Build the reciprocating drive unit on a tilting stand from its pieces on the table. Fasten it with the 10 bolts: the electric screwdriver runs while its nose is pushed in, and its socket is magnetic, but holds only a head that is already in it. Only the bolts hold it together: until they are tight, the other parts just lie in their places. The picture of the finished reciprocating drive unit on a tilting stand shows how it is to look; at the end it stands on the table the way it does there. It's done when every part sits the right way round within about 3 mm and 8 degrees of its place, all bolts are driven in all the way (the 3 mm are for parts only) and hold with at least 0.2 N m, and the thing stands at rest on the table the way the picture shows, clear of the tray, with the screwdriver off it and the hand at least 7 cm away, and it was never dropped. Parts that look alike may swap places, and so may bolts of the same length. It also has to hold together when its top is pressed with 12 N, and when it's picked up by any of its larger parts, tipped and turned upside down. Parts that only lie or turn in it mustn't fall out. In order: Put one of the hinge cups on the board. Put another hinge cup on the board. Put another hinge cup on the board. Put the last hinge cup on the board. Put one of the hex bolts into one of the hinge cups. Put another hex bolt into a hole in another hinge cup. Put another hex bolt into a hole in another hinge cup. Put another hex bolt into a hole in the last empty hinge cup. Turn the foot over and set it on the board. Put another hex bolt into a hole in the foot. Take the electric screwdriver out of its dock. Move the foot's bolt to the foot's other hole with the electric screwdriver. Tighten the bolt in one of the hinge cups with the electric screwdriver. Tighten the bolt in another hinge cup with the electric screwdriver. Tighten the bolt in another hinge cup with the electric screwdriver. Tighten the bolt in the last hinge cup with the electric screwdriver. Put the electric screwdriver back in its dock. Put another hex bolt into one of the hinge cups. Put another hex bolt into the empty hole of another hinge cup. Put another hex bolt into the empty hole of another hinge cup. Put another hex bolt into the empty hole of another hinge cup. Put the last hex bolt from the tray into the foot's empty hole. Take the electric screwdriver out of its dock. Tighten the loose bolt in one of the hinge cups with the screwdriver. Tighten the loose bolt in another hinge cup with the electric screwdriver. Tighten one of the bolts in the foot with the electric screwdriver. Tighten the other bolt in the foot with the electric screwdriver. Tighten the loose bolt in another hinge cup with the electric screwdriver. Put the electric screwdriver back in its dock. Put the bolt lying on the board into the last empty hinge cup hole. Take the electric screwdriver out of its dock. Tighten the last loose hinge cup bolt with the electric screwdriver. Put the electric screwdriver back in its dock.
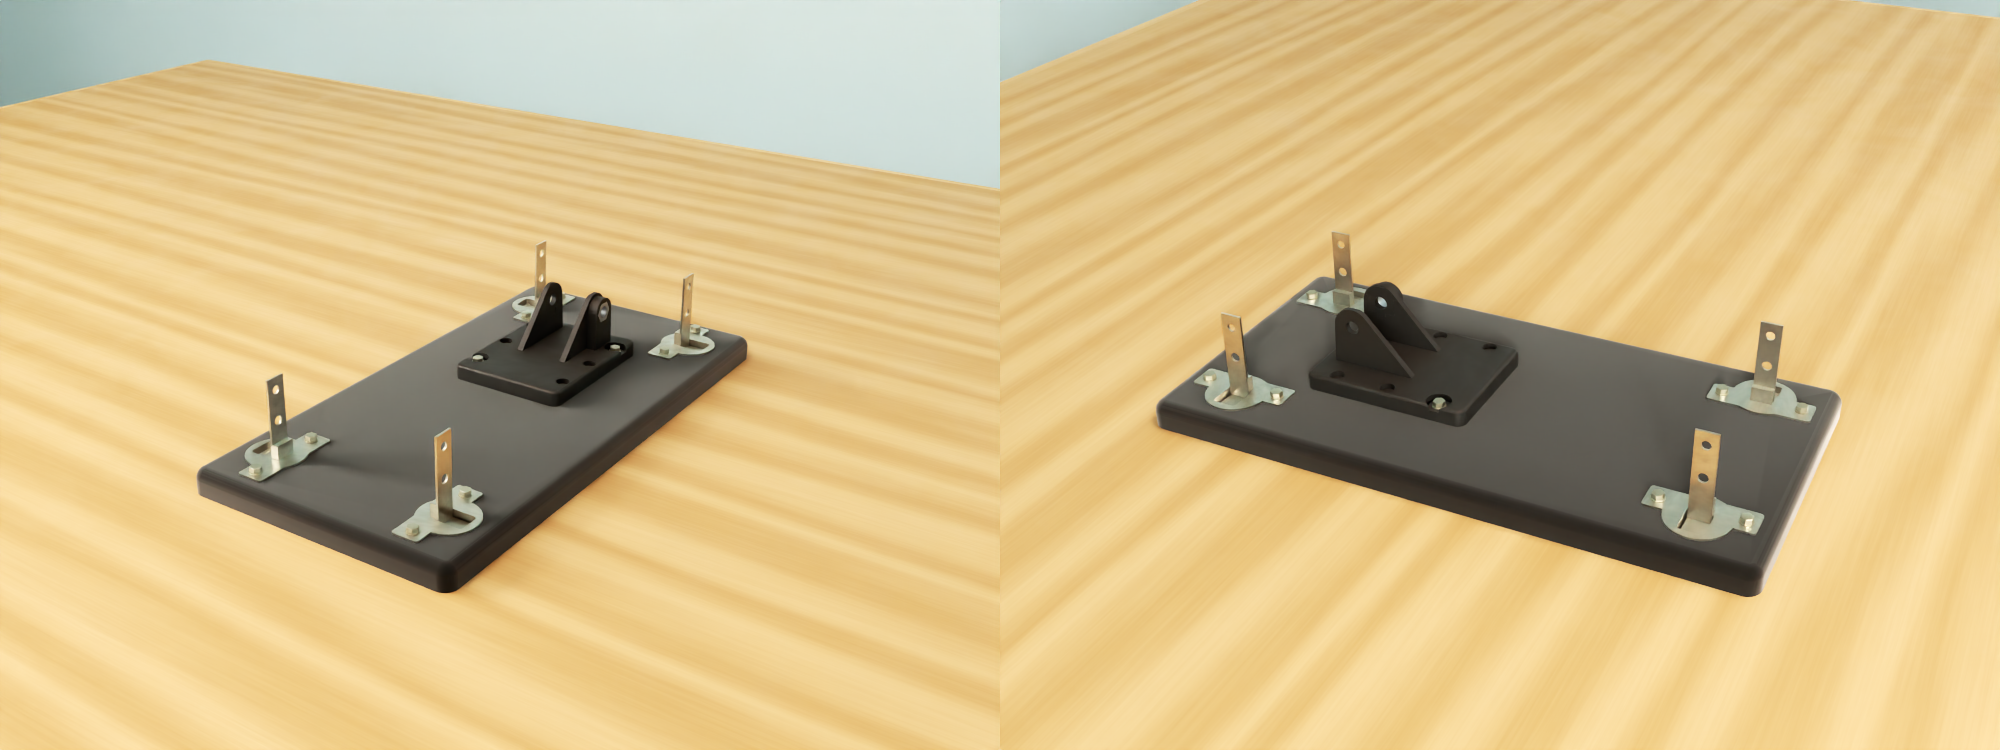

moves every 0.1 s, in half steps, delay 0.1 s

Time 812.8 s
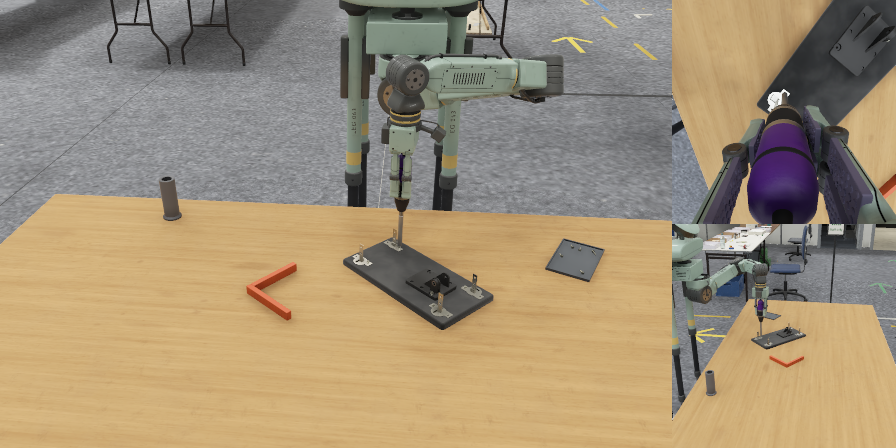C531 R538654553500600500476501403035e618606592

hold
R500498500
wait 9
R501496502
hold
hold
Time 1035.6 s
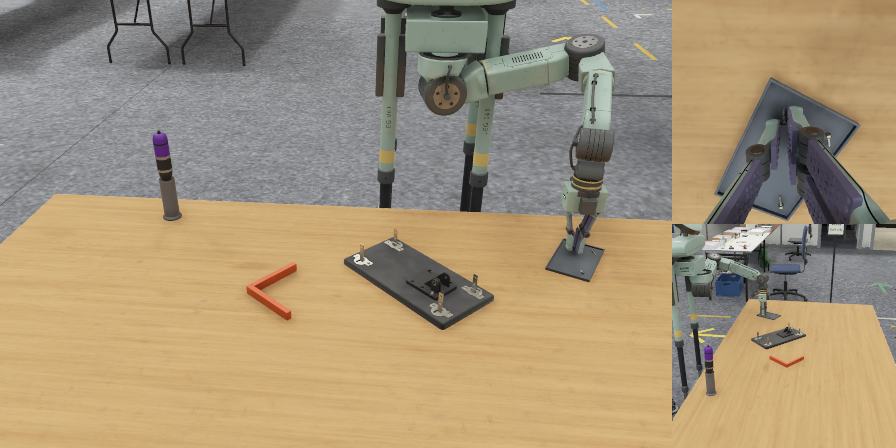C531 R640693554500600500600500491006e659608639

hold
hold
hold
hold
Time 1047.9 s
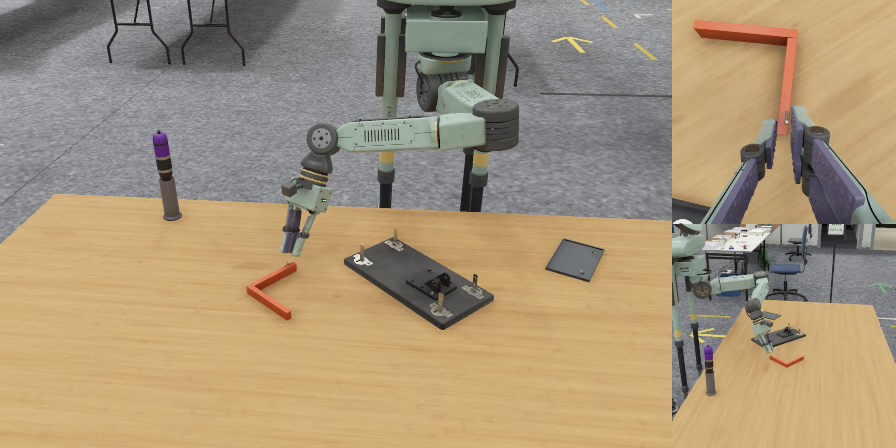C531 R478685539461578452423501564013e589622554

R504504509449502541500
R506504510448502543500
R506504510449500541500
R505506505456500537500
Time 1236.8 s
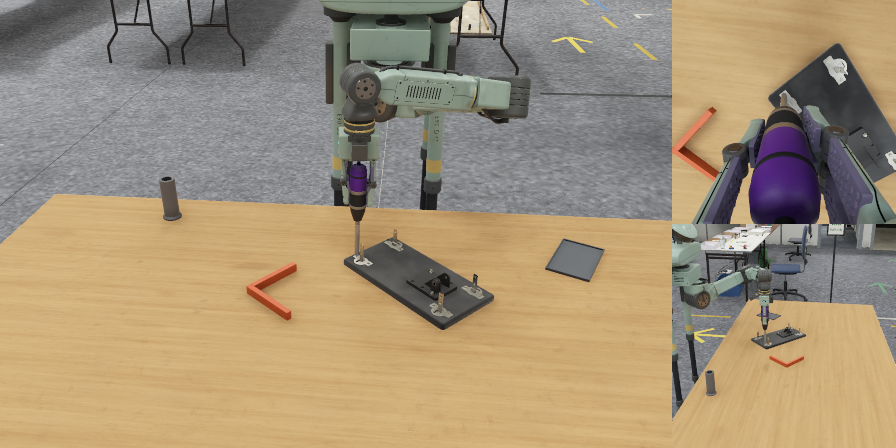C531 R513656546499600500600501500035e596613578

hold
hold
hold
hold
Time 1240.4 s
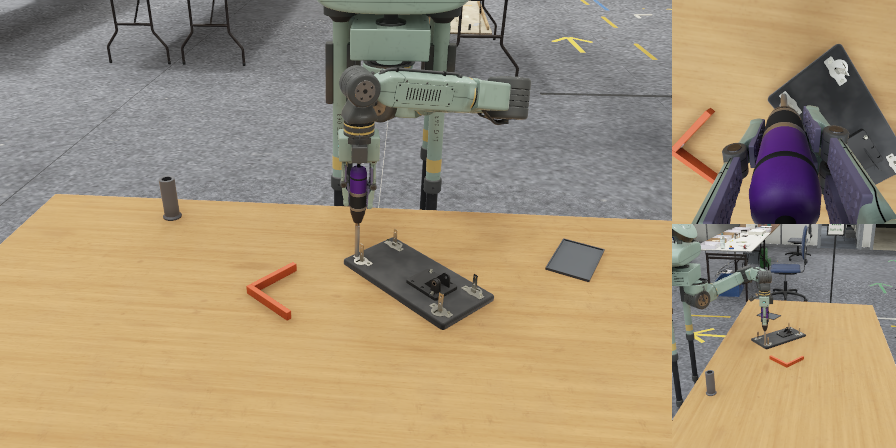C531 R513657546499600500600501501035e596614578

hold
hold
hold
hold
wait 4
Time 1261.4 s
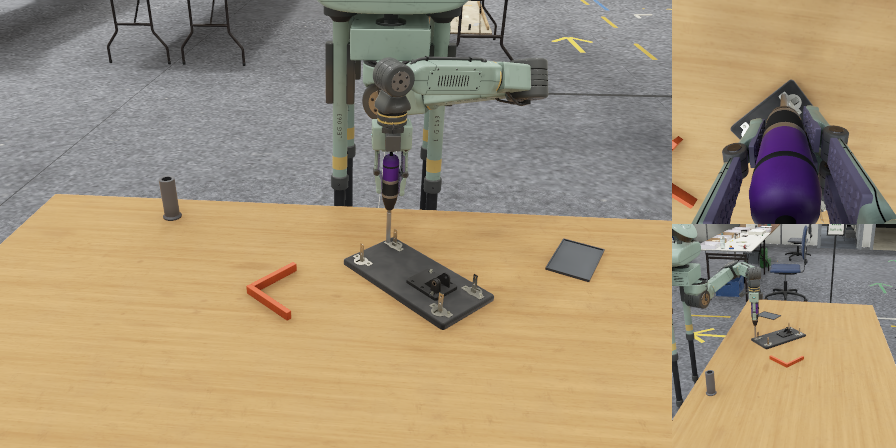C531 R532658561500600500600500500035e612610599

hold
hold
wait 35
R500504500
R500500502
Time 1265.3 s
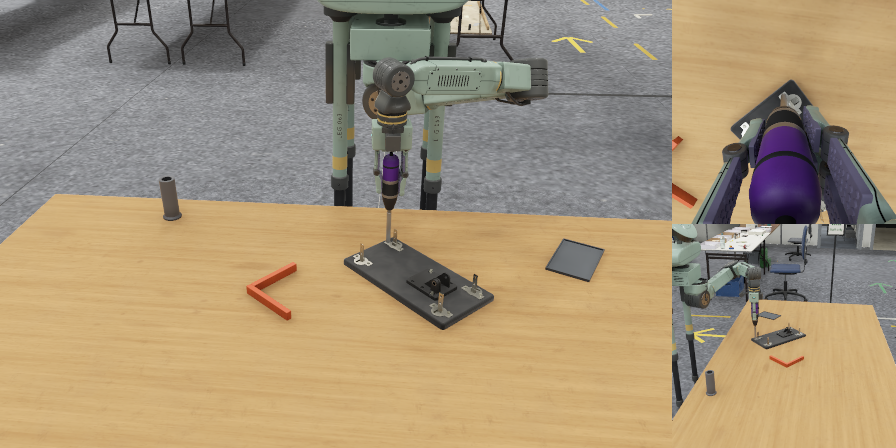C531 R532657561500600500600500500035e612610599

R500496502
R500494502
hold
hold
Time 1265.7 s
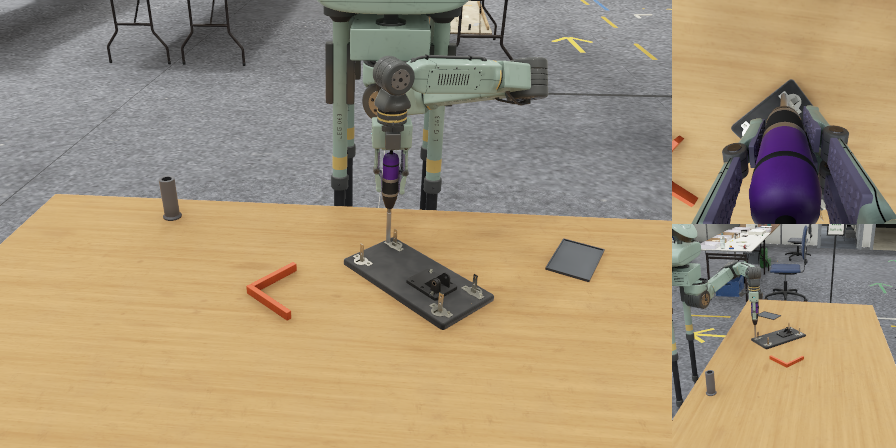C531 R532657561500600500600500500035e612610600

hold
hold
hold
hold
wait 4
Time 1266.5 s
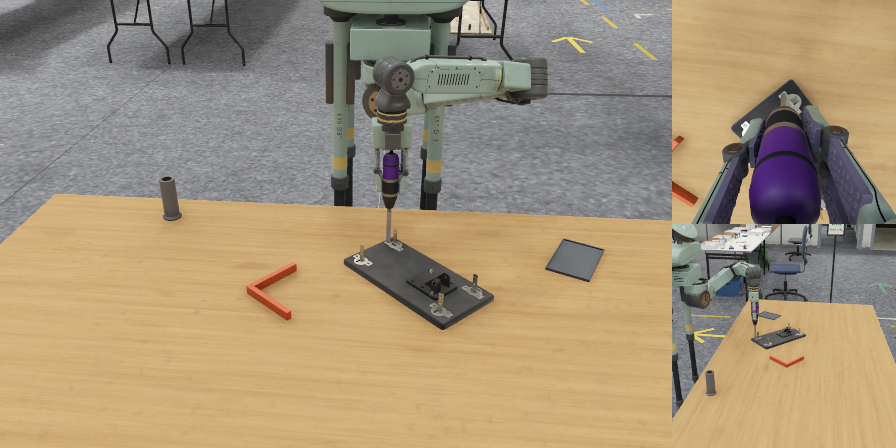C531 R532657561500600500600500500035e612610600

hold
hold
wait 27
R506500501501500504500
R512502503502500509500
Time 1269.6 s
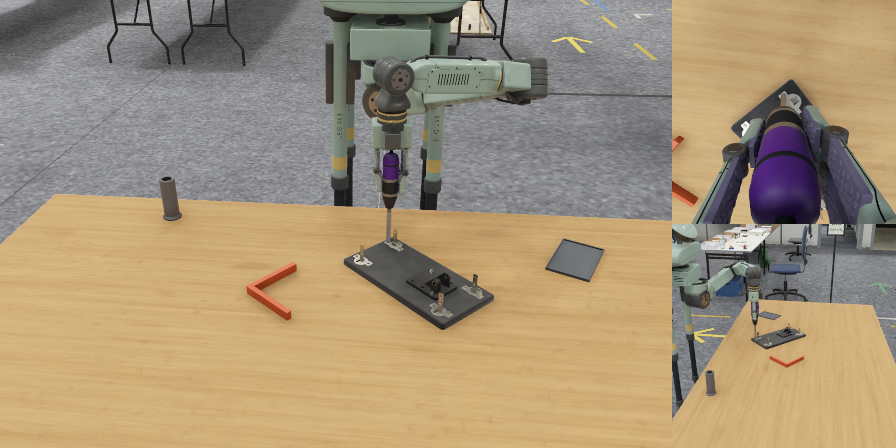C531 R533657561499600500600501500035e613610600

R528502503501500521500
R541502502501500531500
R549506502501500537500
R549508502501500537500e536592581
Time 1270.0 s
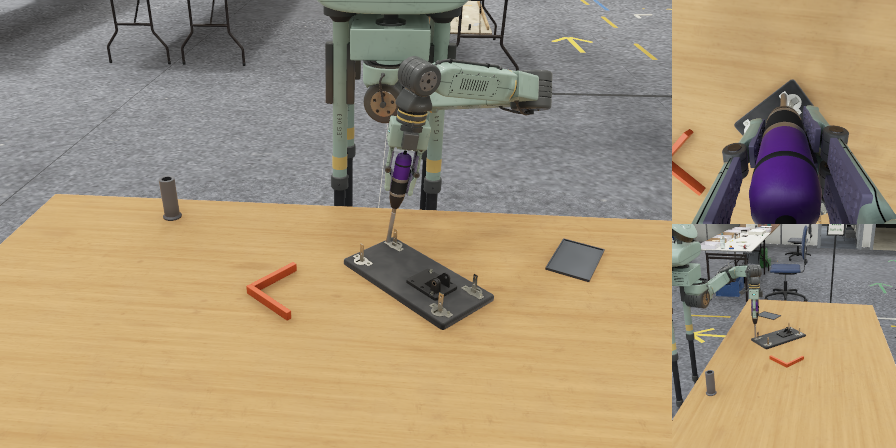C531 R540657561480598499598520500035e621625613

R549512502501500539500
R545514501499500537500
R537512501499502531500
R525508500499500520500
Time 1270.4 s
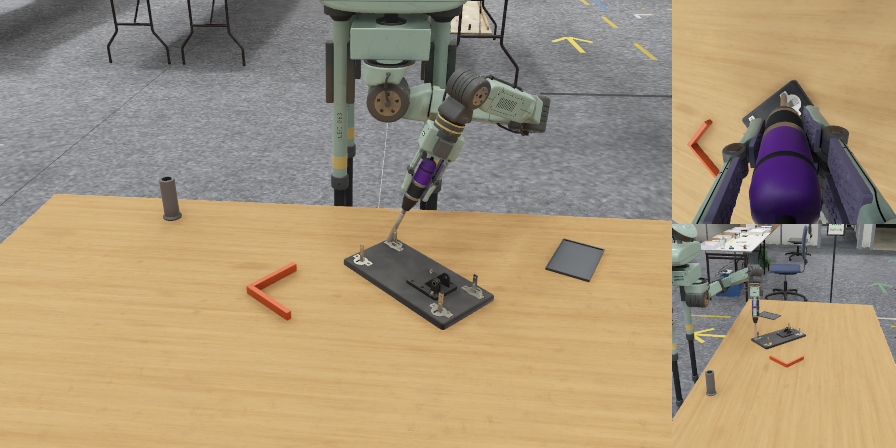C531 R549660561456590499590544499035e625643627

R515500499501500511500
R506494499501500504500
hold
R500496500
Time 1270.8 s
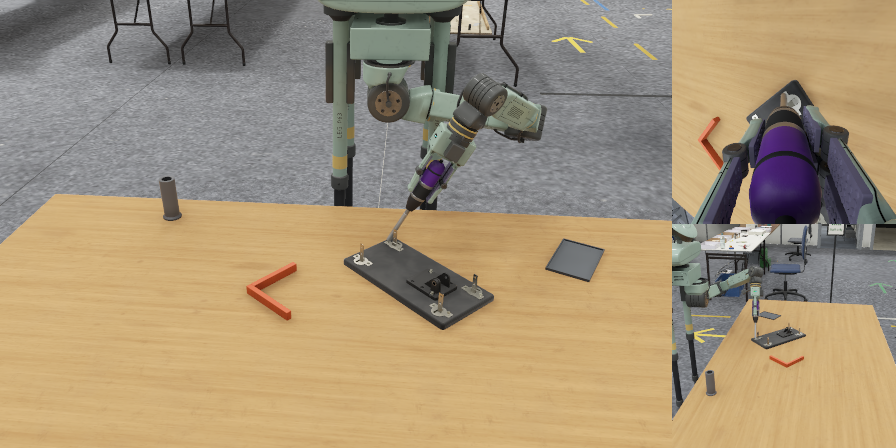C531 R551660561452588499588548499035e625647630

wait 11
R500496500
R500490500
R500482502
R500468502e503474497
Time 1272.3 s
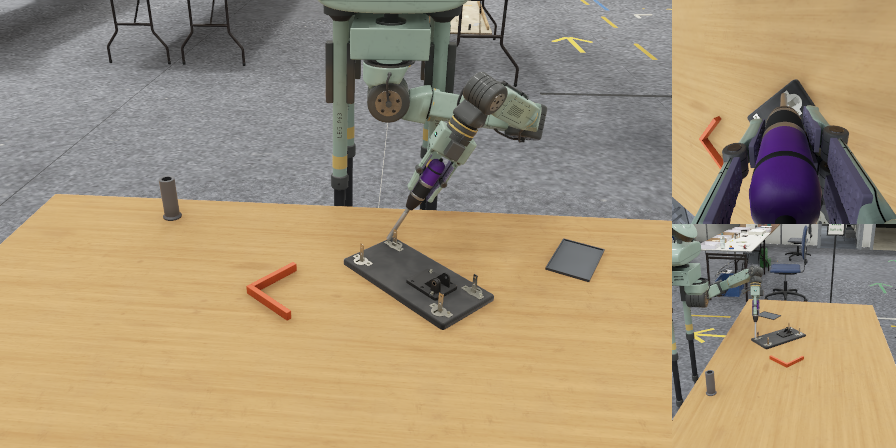C531 R550658562452588499588548499035e625646629

R502454500
R503442495501500494500
R505436487501500488500
R506436475502500476500
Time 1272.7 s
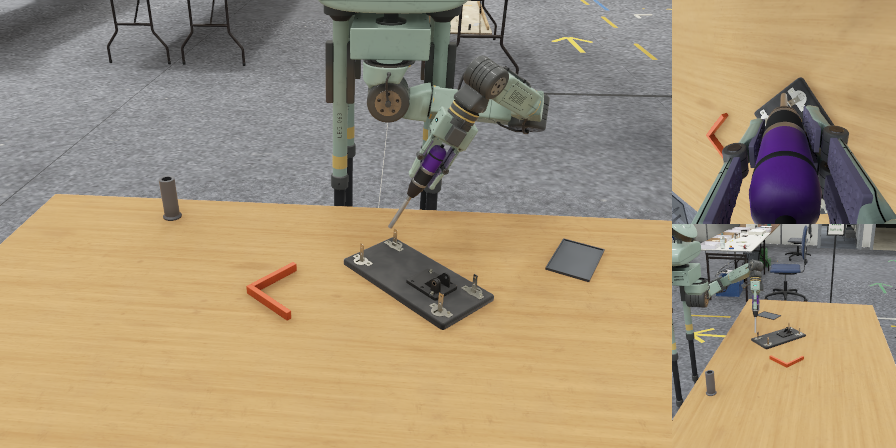C531 R551648560456590500590544500035e625636625

R505442464502500467500e482380454
R501450455501500463500e471358458
R502460451499500461500
R504474441499500461500e455404441
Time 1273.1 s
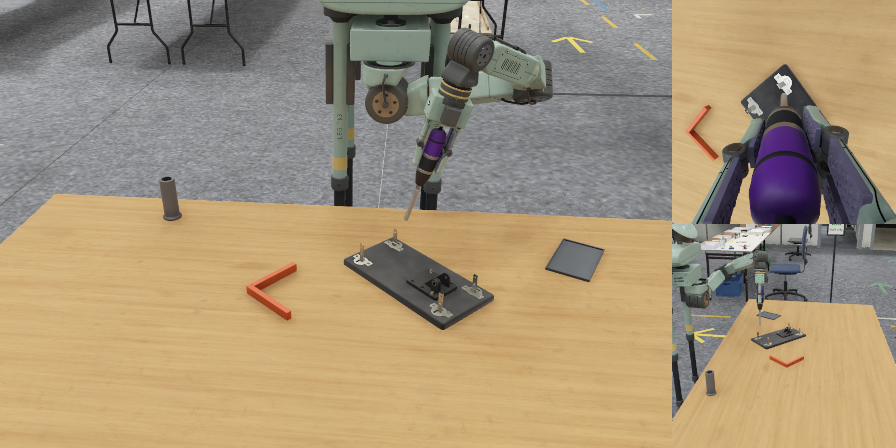C531 R552637550483599501599517500035e619611615

R504490433500500465500
R505500429500500473500
R505506429498500481500e462472445
R506512434499500489500
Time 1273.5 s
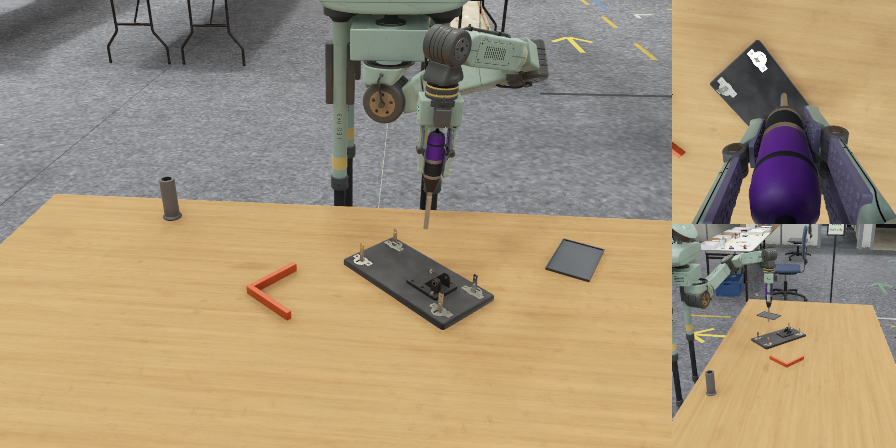C531 R552637536500600501600500500035e610601603

R504516435
R503526445
R503536455
R502542474e499520485
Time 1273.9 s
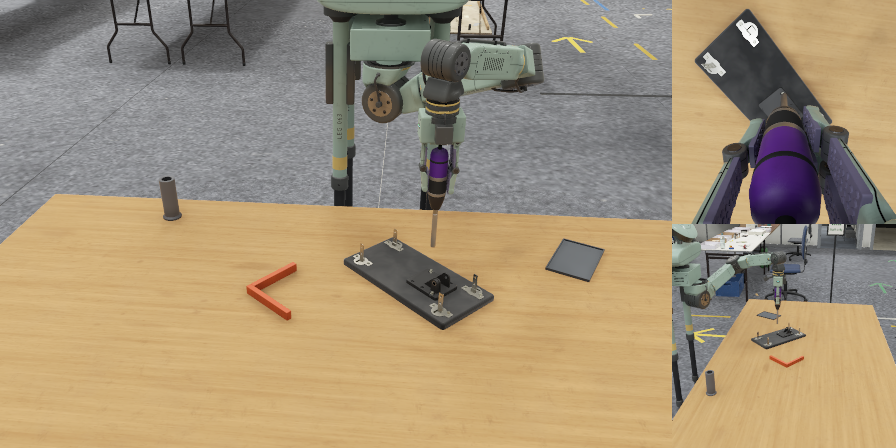C531 R553642526501600501600499500035e606603595

R501544488
R499534498
R498520500
hold
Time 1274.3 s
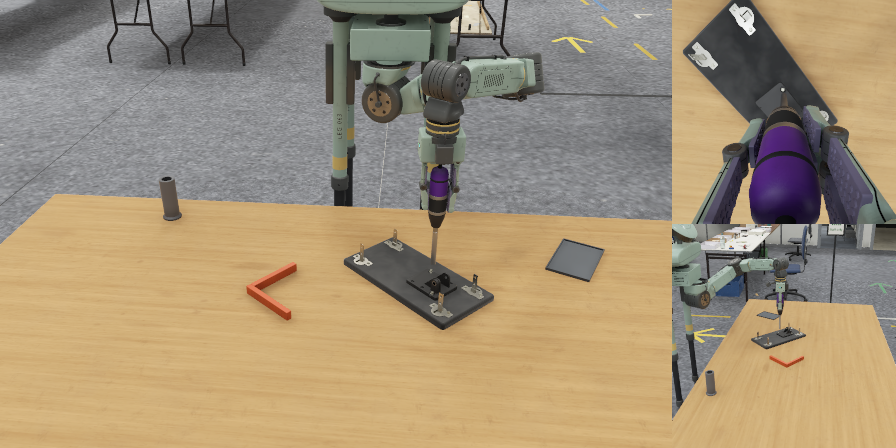C531 R553649525501600501600499500035e607606594

hold
hold
hold
R500498500
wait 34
R499500504
R500504508
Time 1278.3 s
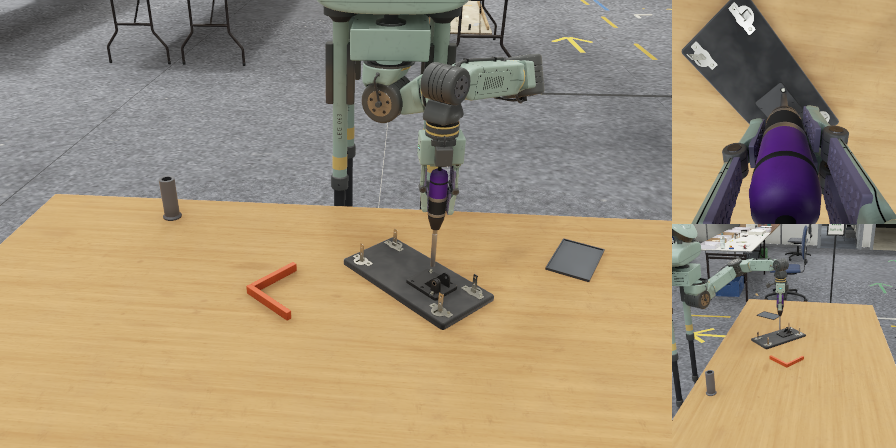C531 R553650525501600501600499500035e607606594

R500508510
R500510510
R498512508
R499510504
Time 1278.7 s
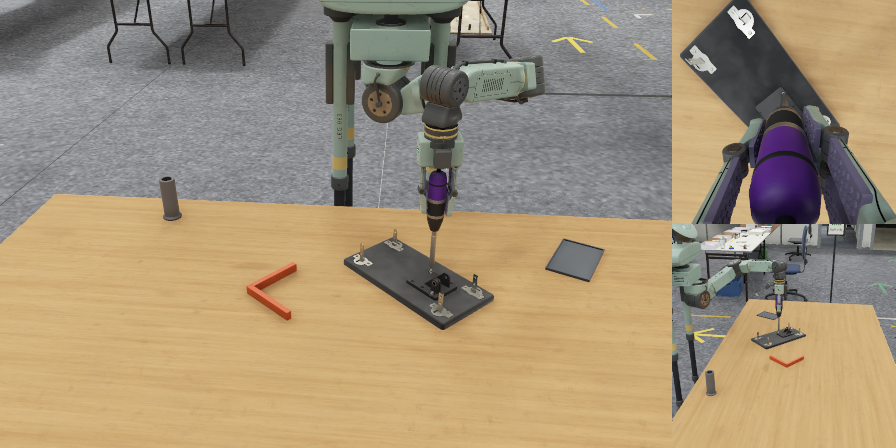C531 R552653527501600501600499500035e609608595

R500506500
hold
R500500500
hold
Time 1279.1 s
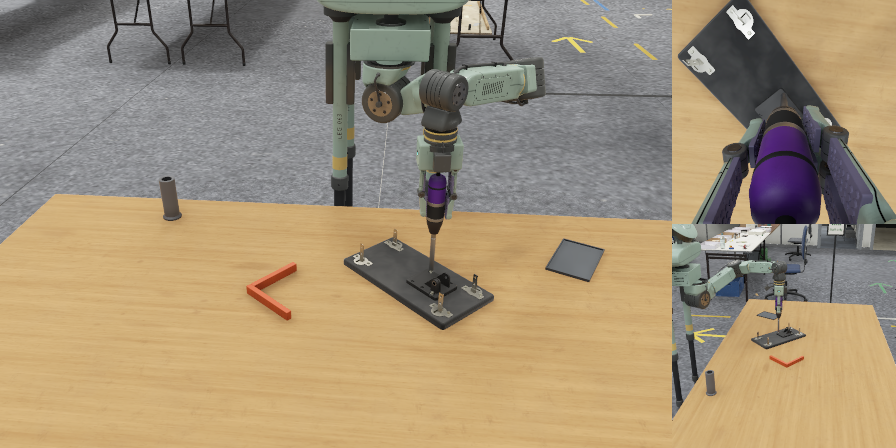C531 R552654527501600501600499500035e609608595

hold
hold
hold
hold
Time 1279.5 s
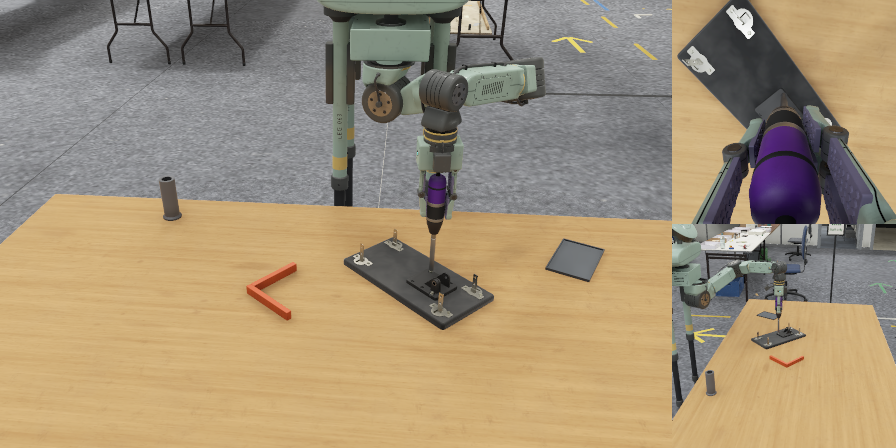C531 R552654527501600501600499500035e609608595

hold
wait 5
R500496498
Re498492501
R500500500
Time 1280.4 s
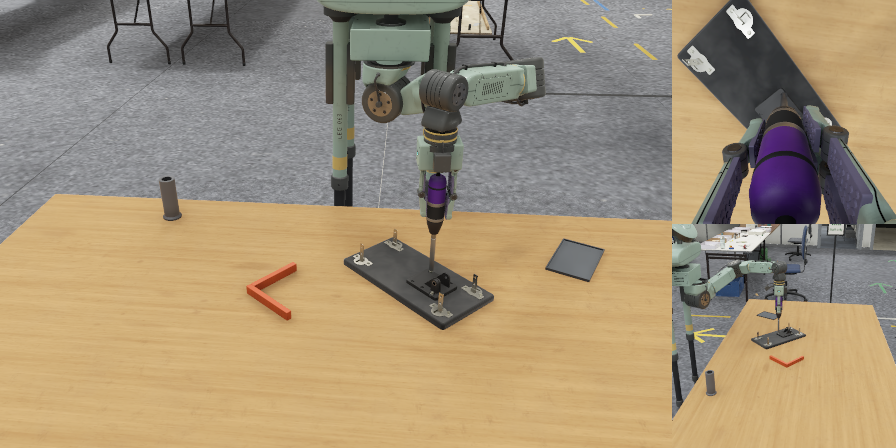C531 R552654526501600501600499500035e609608595

R500502502
R500504502
R500506502
R500508500
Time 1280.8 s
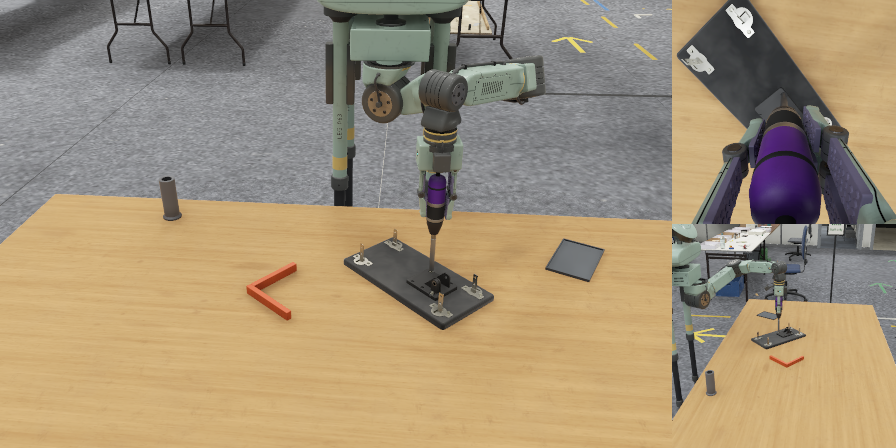C531 R552654527501600500600499500035e609608595

R500510500
R500512502
hold
hold
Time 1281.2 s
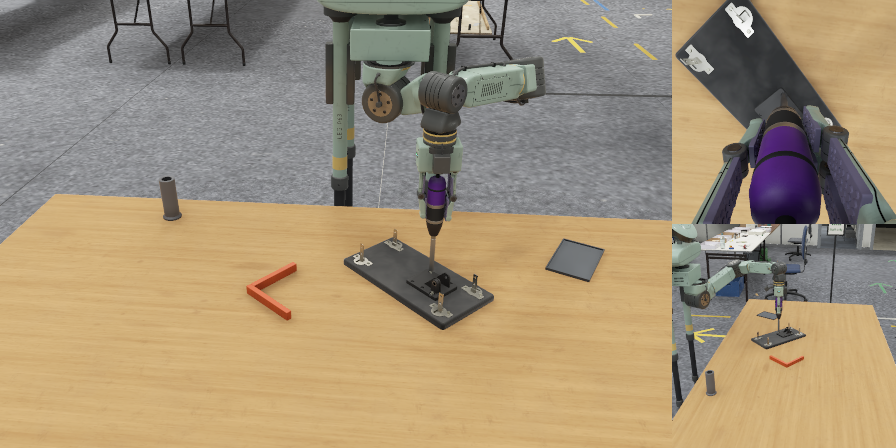C531 R552655527501600500600499500035e609608595

hold
R500506500
hold
hold
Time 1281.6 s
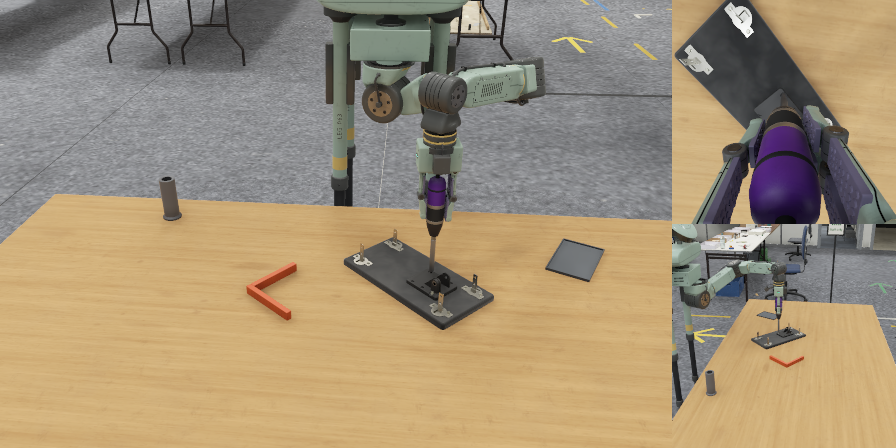C531 R552655527501600500600499500035e609608595

R500504500
R500500500
R500498500
R500498500
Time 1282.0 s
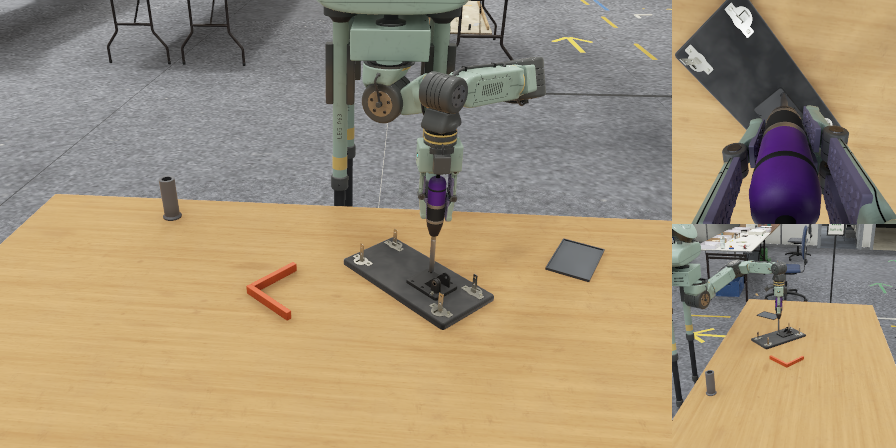C531 R552655527501600500600499500035e609608595

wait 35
R500502500
R500506500
R500508500
R500508500
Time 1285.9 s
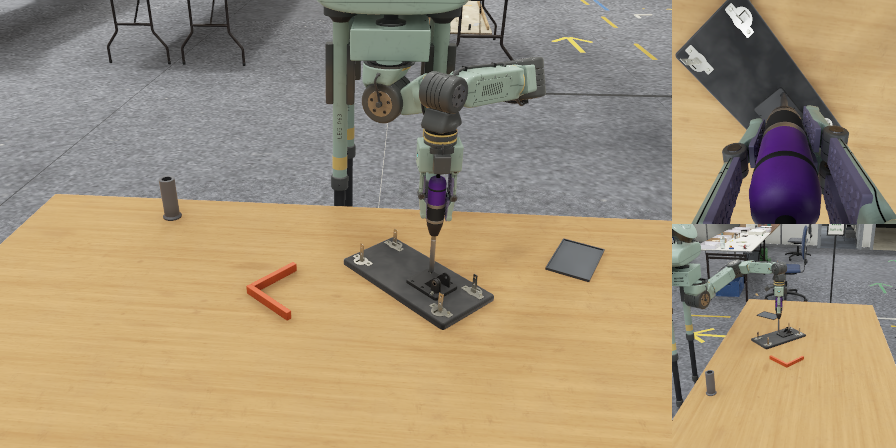C531 R552655527501600500600499500035e609609595

R500508500
R500508500
R502508500
R502508500
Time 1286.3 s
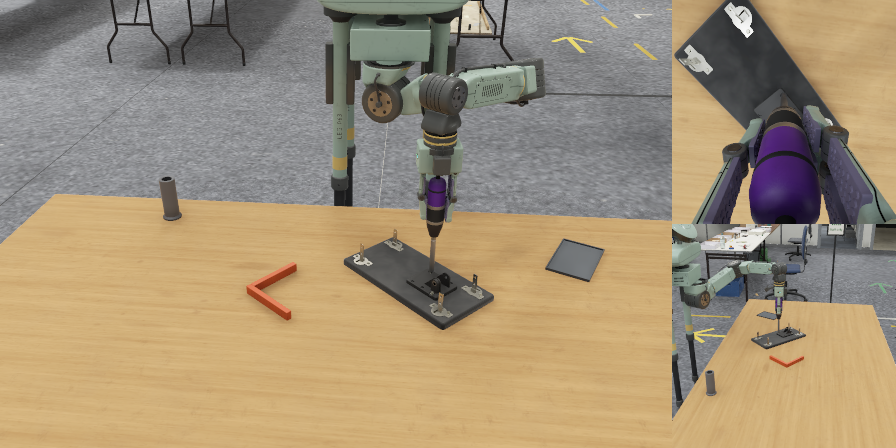C531 R552655527501600500600499500035e609609595

hold
hold
hold
hold
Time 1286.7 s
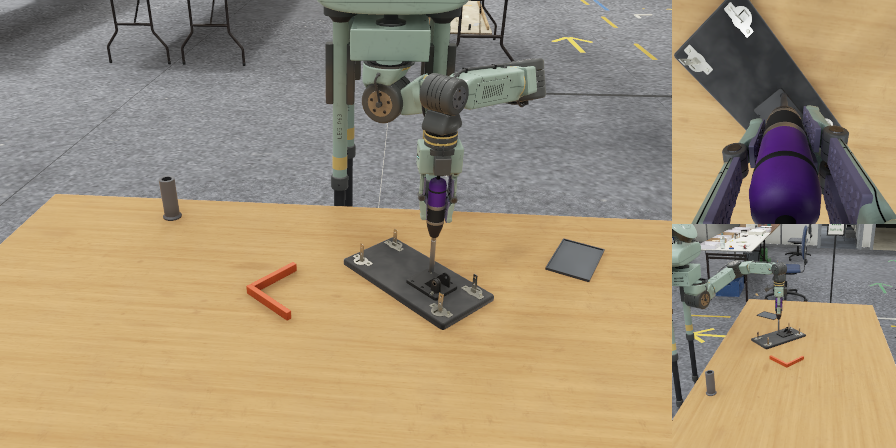C531 R553656527501600500600499500035e609609595

hold
hold
R500508500
R500508498
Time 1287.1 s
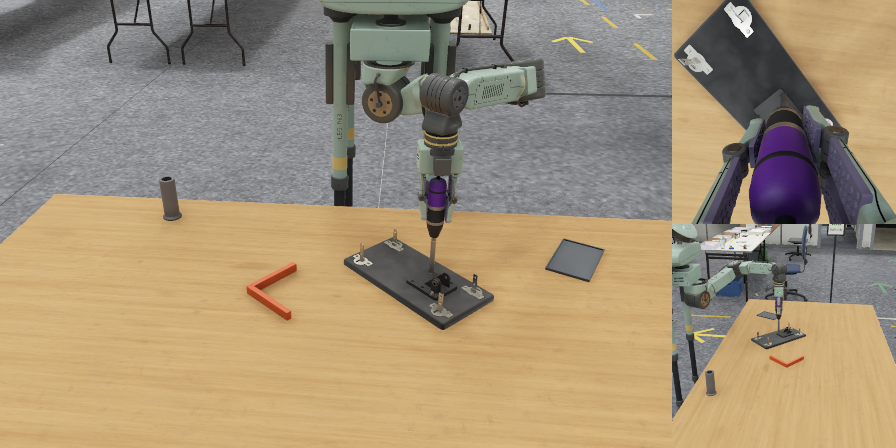C531 R553656527501600500600499500035e609609595

hold
hold
hold
R502508500
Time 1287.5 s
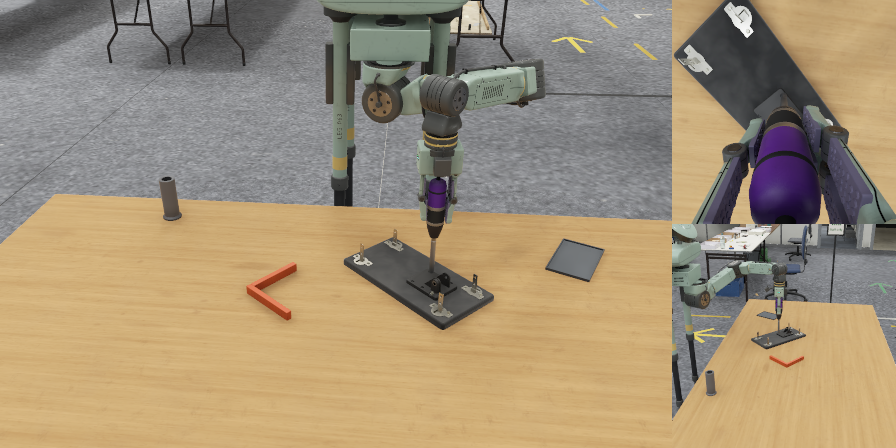C531 R553656526501600501600499500035e609609595

hold
hold
R500506500
R500506502
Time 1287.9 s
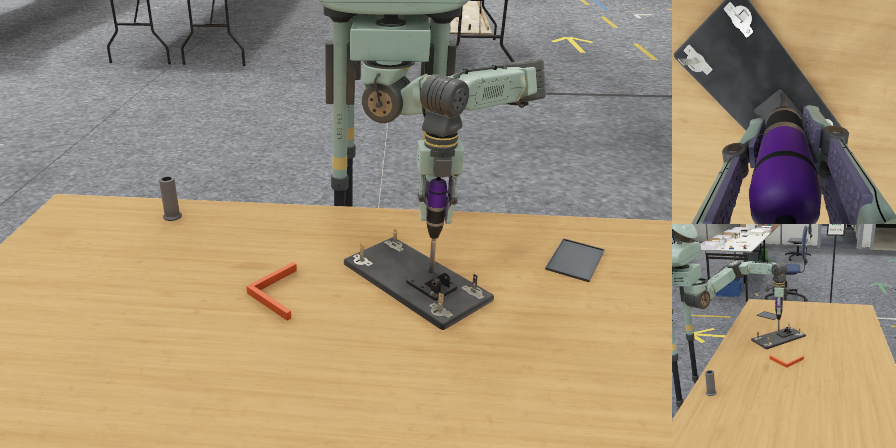C531 R553656526500600501600500500035e609609595

hold
R500508500
hold
hold
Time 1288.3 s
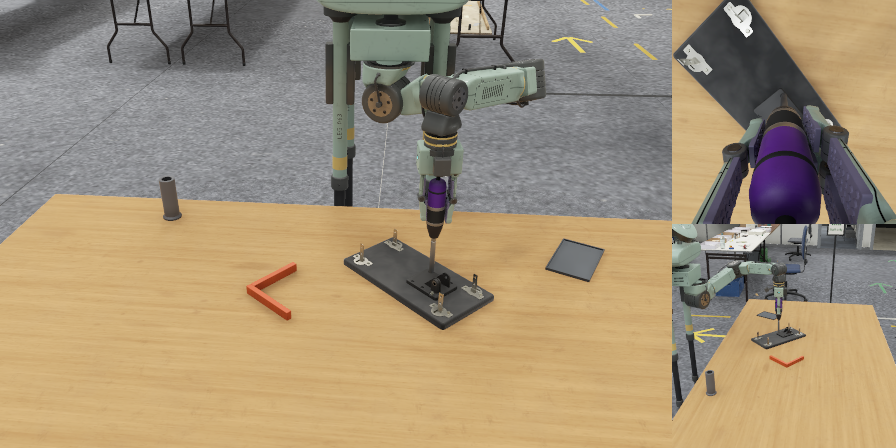C531 R553656527501600500600499500035e609610595

hold
hold
hold
hold
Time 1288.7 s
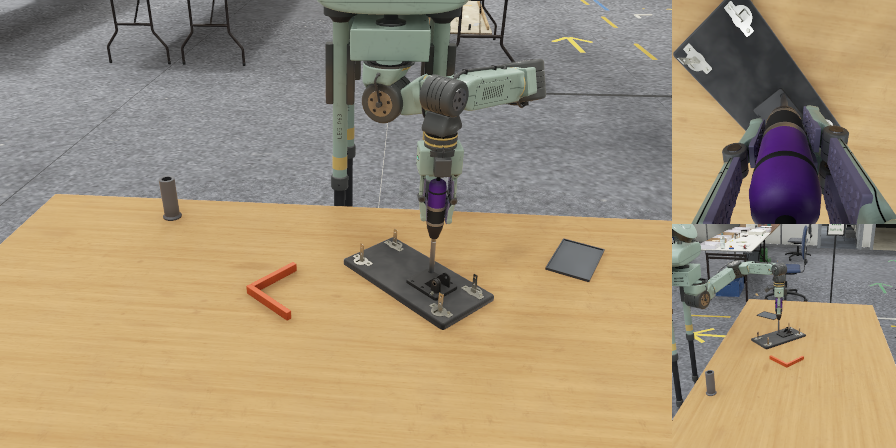C531 R553656527501600500600499500035e609609595

hold
hold
R500508500
hold
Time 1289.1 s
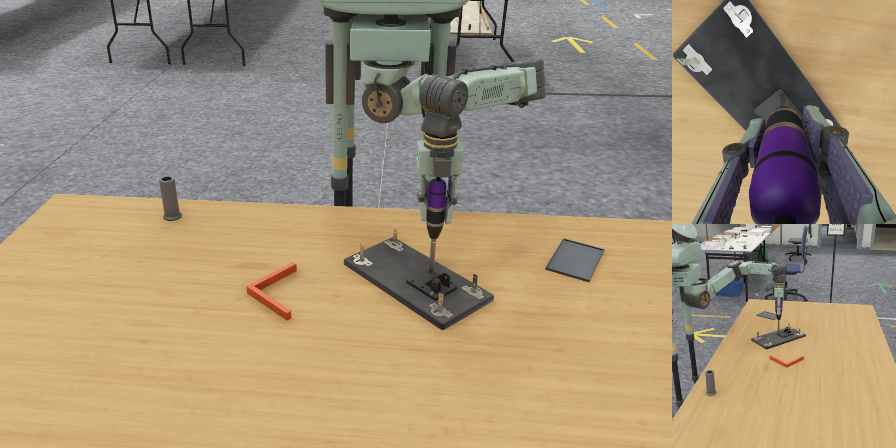C531 R553656527501600500600499500035e609610595

hold
R500508500
hold
hold
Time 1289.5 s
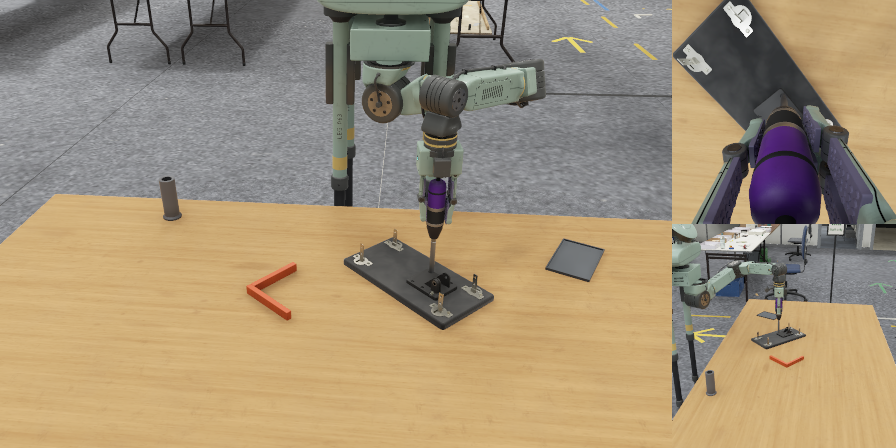C531 R553656527501600500600499500035e609610595

hold
hold
hold
hold
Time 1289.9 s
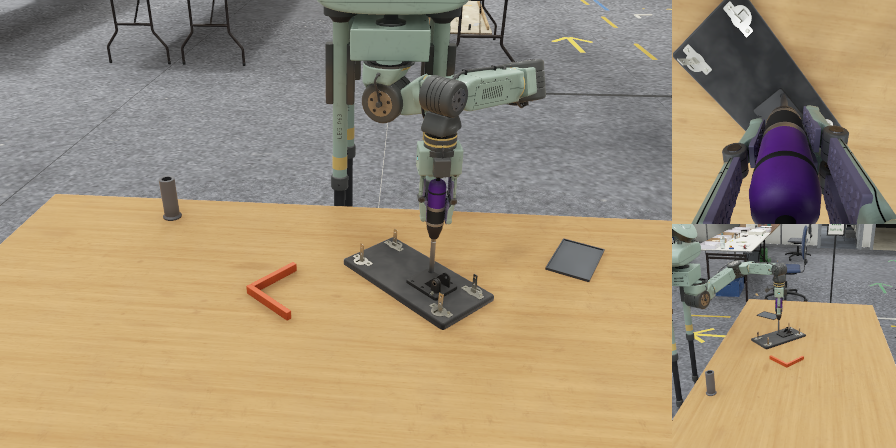C531 R553656527501600500600499500035e609610595

hold
hold
hold
hold
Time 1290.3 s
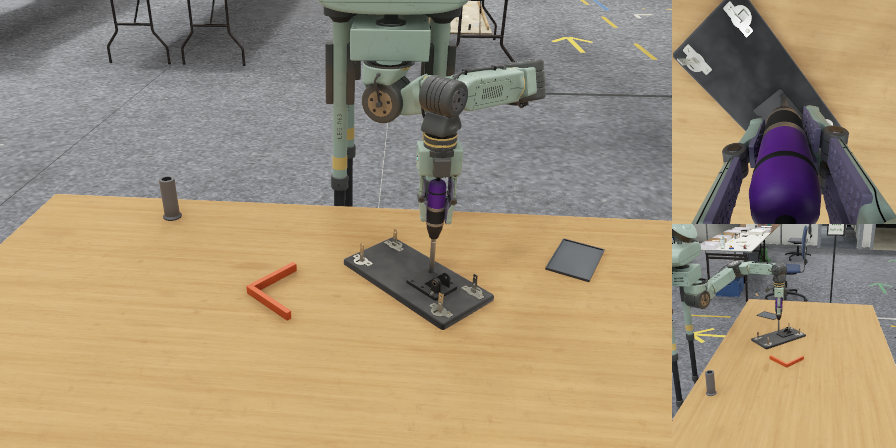C531 R553656527501600500600499500035e609610595

hold
hold
hold
hold
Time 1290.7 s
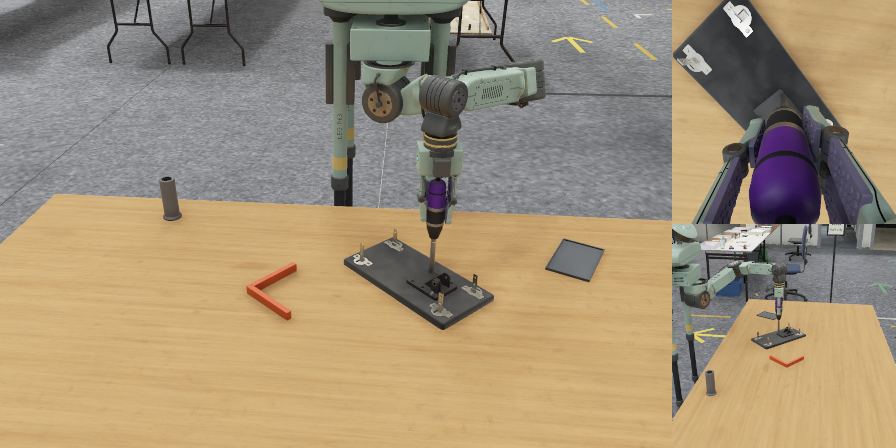C531 R553656527501600500600499500035e609610595

hold
hold
hold
hold
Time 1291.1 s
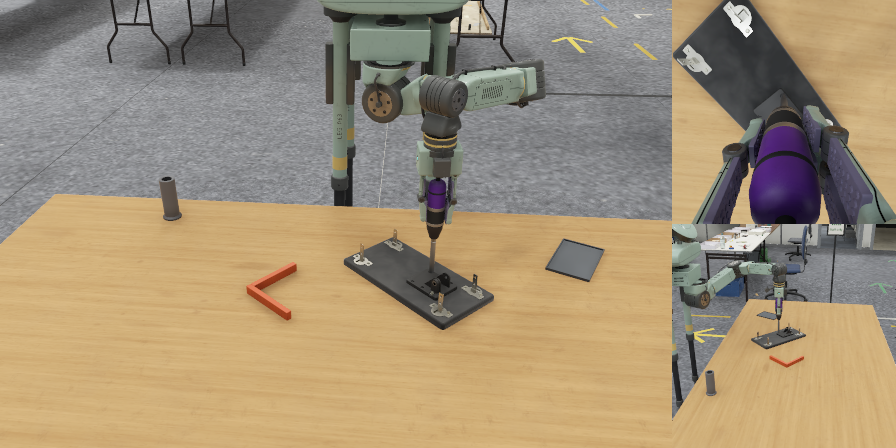C531 R553656527501600500600499500035e609610595

hold
hold
hold
hold
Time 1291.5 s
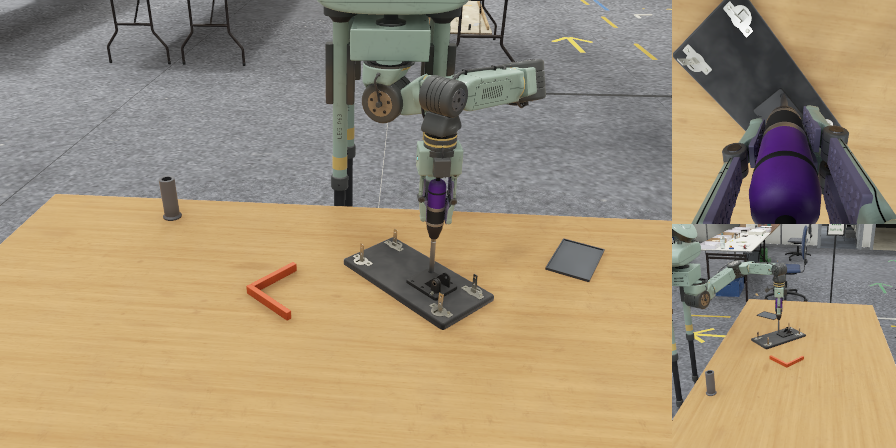C531 R553656527501600500600499500035e609610595

hold
hold
hold
hold
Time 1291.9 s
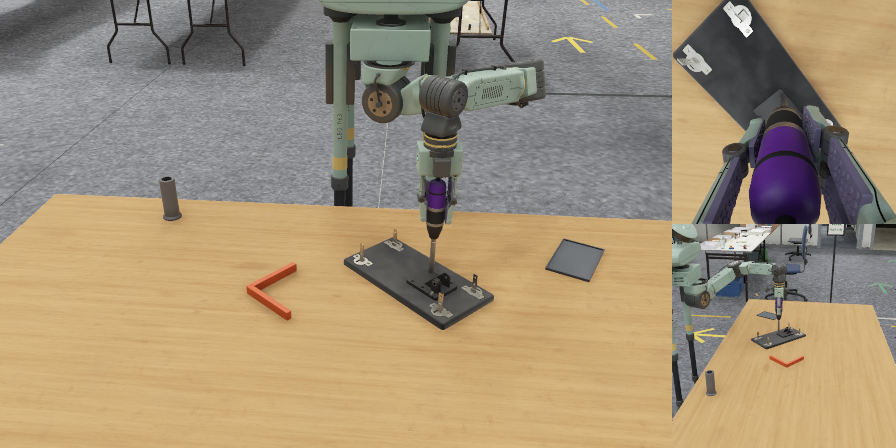C531 R553656527501600500600499500035e609610595

hold
hold
hold
hold
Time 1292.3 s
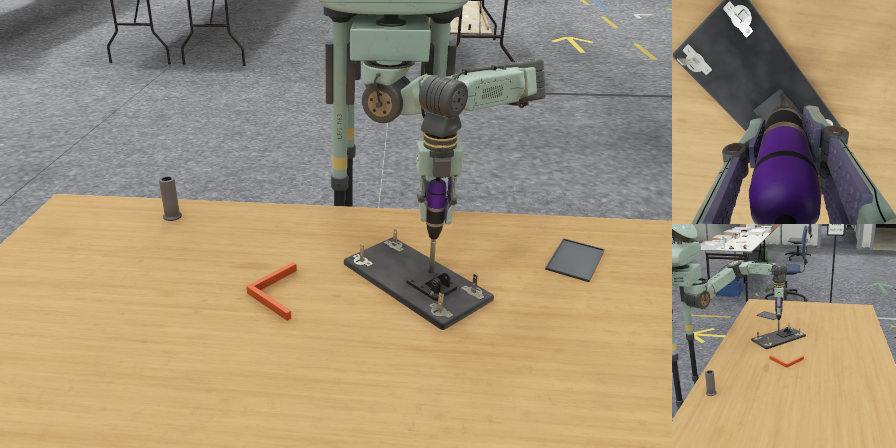C531 R553656527501600500600499500035e609610595

hold
hold
hold
hold
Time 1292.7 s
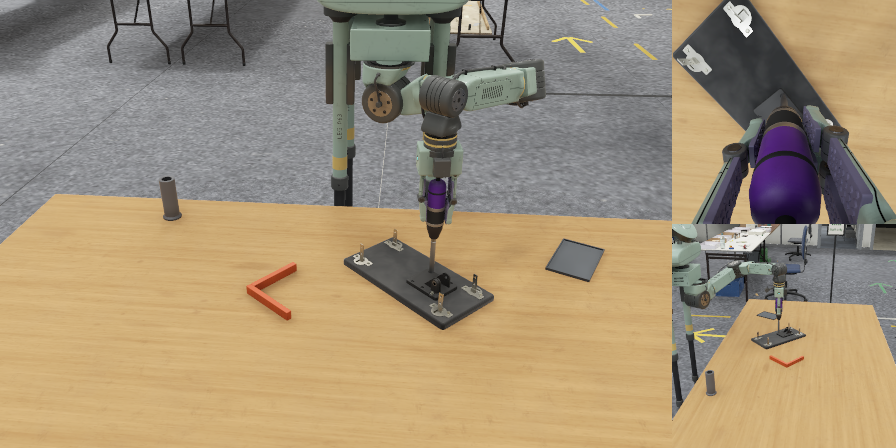C531 R553656527501600500600499500035e609610595

hold
hold
hold
hold
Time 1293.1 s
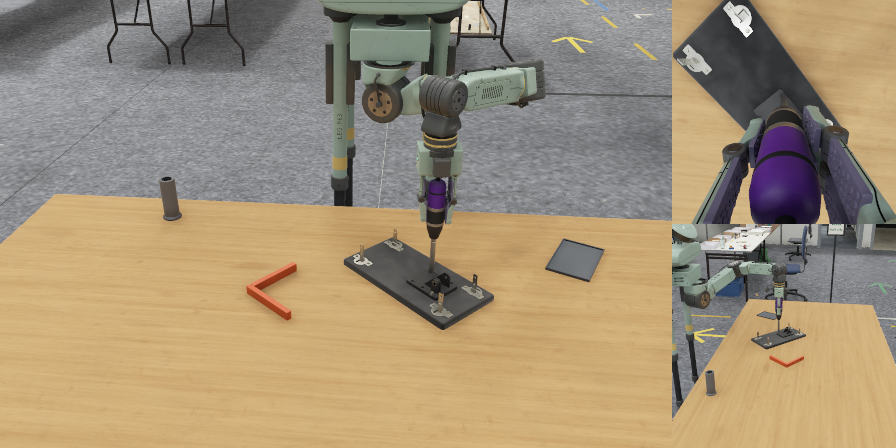C531 R553656527501600500600499500035e609610595

hold
hold
hold
hold
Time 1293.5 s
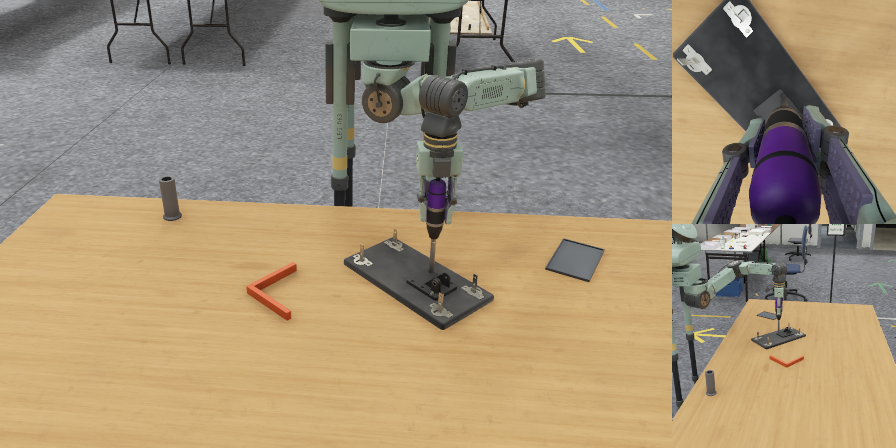C531 R553656527501600500600499500035e609610595

hold
hold
hold
hold
